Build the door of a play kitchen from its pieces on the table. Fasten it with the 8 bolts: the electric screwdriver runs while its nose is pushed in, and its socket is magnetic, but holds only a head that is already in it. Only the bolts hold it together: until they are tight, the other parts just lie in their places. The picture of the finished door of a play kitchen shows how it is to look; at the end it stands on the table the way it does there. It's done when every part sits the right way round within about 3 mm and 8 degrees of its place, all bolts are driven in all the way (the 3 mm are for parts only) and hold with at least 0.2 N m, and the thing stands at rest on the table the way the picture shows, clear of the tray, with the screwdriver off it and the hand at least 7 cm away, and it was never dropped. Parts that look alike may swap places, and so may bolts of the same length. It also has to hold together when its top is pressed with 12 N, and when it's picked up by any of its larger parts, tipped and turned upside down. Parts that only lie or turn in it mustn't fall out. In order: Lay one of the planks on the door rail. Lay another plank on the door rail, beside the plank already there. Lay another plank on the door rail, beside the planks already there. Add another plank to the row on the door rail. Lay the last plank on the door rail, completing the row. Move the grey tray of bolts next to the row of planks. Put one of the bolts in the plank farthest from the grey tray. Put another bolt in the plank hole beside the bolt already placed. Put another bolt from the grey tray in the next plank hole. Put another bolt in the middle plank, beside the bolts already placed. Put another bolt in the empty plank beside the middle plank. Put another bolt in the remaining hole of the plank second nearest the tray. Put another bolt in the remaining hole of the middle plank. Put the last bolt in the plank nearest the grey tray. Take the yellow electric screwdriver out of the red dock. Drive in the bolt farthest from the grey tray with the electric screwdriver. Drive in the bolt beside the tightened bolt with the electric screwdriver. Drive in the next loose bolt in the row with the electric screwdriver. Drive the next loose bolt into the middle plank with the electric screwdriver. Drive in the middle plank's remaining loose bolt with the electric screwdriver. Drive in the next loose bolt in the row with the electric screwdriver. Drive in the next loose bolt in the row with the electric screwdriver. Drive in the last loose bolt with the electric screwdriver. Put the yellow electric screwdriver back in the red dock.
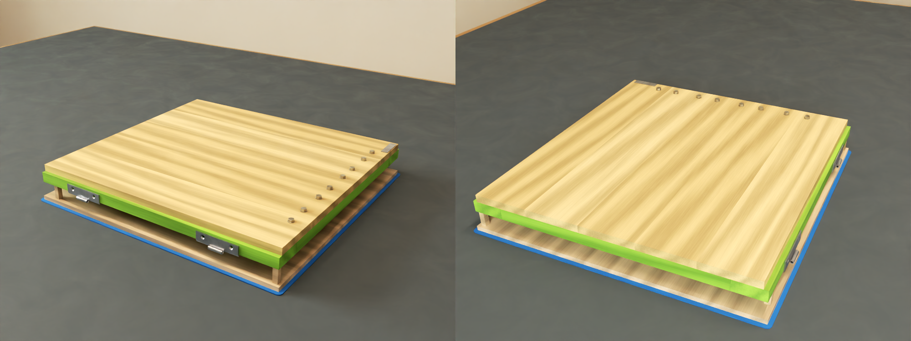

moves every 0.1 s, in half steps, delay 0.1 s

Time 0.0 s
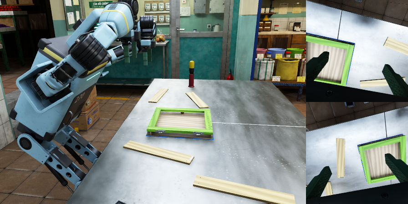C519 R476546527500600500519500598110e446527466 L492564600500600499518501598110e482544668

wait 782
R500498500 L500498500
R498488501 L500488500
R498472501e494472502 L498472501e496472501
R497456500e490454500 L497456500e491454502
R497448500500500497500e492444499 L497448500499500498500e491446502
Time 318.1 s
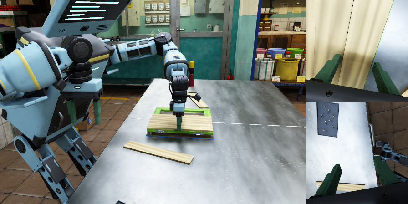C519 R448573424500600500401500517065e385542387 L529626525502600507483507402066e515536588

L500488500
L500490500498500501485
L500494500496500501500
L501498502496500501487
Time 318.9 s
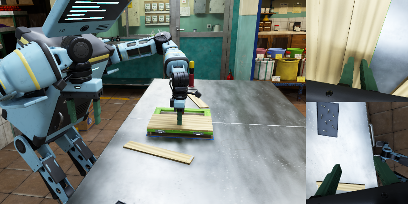C519 R448573424500600500401500517065e385542387 L530623525500600503483503401014e514536592

L500508500497500500500
L501510502
L500508503
L500504500
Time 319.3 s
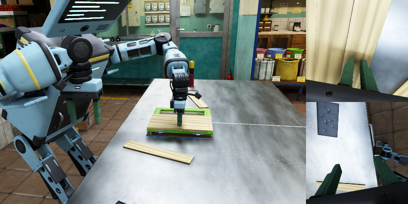C519 R448573424500600500401500517065e385542387 L530625525500600501483501401014e514537592

hold
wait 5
L500502500
hold
L500504500
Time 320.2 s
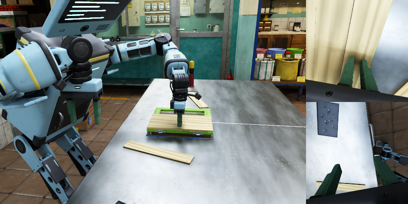C519 R448573424500600500401500517065e385542387 L530625525500600501483501401014e514537592

L500504500
L500506500
L500506500
L500500500
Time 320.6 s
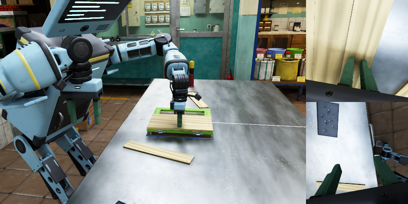C519 R448573424500600500401500517065e385542387 L530626525500600501483501401014e514538592

hold
hold
hold
hold
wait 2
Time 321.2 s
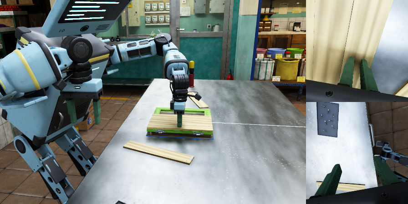C519 R448573424500600500401500517065e385542387 L530626525500600501483501401014e514538592

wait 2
L498502501
L500504503
L500506503
hold
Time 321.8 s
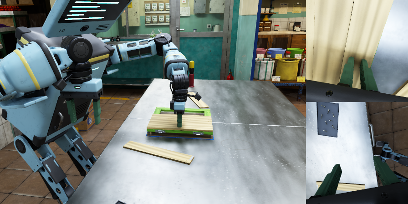C519 R448573424500600500401500517065e385542387 L530626525500600500483500401014e514538592

L500504503
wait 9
Le505556524
hold
L501500504
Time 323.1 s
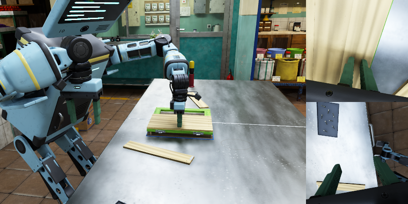C519 R448574424500600500401500517065e385543387 L529626525500600500483500401014e515542595

L502496499
L500494500
L500490500
L500490500
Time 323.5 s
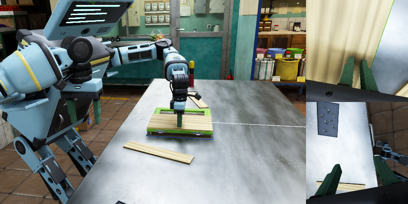C519 R448573424500600500401500517065e386544387 L530625525500600501483501401014e515544596

L500494500
hold
L500498500
hold
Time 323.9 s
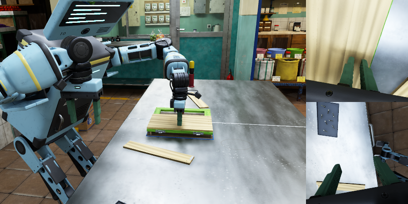C519 R448573424500600500401500517065e386544387 L530624525500600501483501401014e515544596

L500500500
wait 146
L500498500
L500494500500500500508
L502488506500498500500
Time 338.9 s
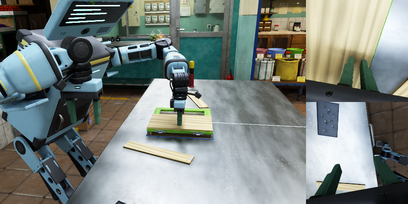C519 R448573424500600500401500517065e385544387 L530624525500600501483501401014e515544596

L505482514500494500518
L510478530500486500500
L515480549500478500509
L523486570500468500500
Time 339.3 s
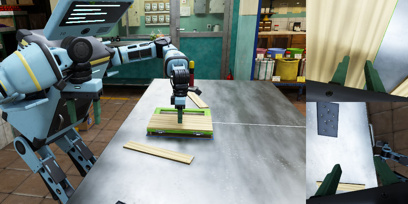C519 R448574424500600500401500517065e385544387 L531620529500600501488501401032e514542600

L529492586500462500510
L532494591500460500500e474498572
L533496593500458500509
L533496593500458500500
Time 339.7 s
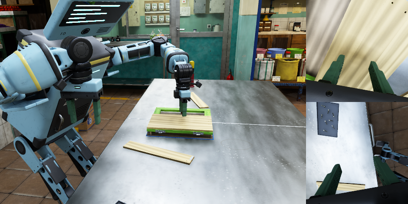C519 R448574424500600500401500517065e385544387 L536618546500600500515500401051e509542615

L531496594501458502510
L533494593501458502500
L534496592502458499509e467506550
L533496593502458499500
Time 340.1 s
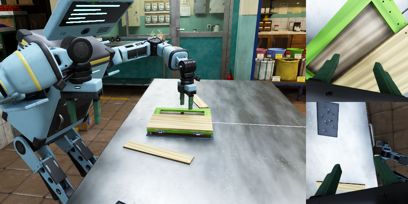C519 R448573424500600500401500517065e385544387 L543617567499600500546501411070e502544629

L531494594500458500500
L533494593500458500500
L533498593500458500500e474506529
L533498593502460499500
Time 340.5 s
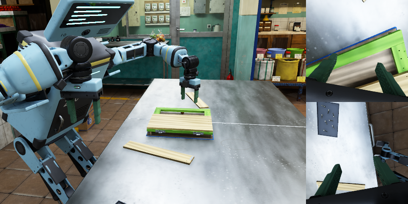C519 R448573424500600500401500517065e386544387 L550616588499600500572500431079e495547639

L532496591502460499504
L532496591501458502500
L532494591500458500500
L530496593502458499497
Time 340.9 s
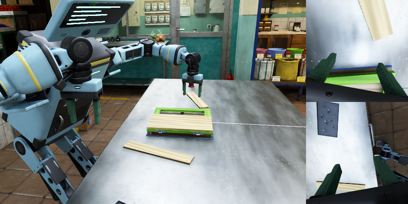C519 R448573424500600500401500517065e386544387 L557615608499600500590501457083e490549644

L531498594502458499500e497498502
L532496591500460500500
L532494589500458500500
L528498584503462500500
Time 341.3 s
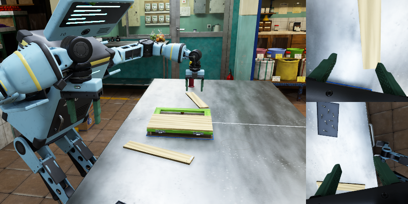C519 R448573424500600500401500517065e386544387 L563614629499600499599501487080e489549645

L527496575502466499500
L521496557502474499500
L512498536502484499500
L506498518500492500500
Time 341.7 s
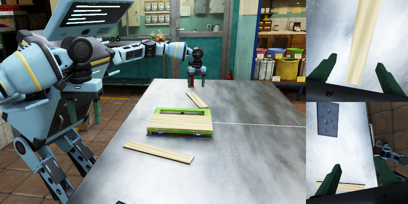C519 R448574424500600500401500517065e386544387 L569613645499600500599501513080e493549641

hold
hold
hold
hold
